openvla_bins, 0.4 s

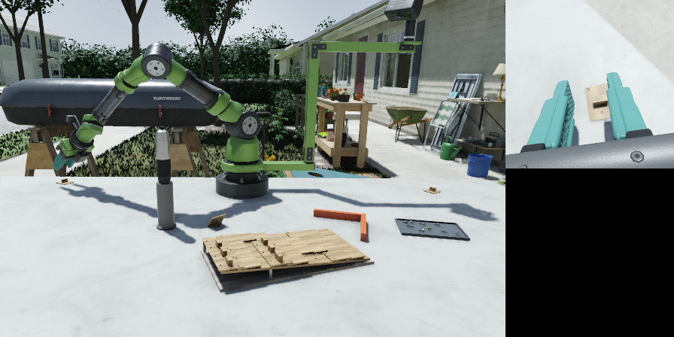R -631 -15 1245, -67 54 51, 48 -21 85, 34. Camera 359, 1 -97 -24

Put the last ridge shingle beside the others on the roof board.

125 139 136 130 124 128 93
